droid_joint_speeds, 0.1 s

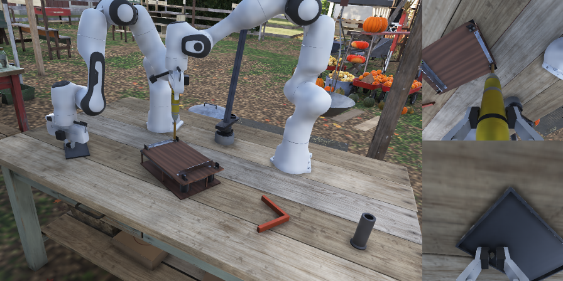R joints -26 27 2 141 -5 13 -26, 490 -547 16, 0 0 -100, -11 99 0, 9. L joints 50 0 16 125 0 54 18, 275 -128 286, 1 0 -100, -75 -66 -1, 34. Camera 1263 511 648, -82 -38 -43, -45 89 8

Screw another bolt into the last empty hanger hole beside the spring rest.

[0.00, 0.00, 0.00, 0.00, 0.00, 0.00, 0.00, 0.88, 0.00, 0.00, 0.00, 0.02, 0.00, -0.02, 0.01, 1.00]
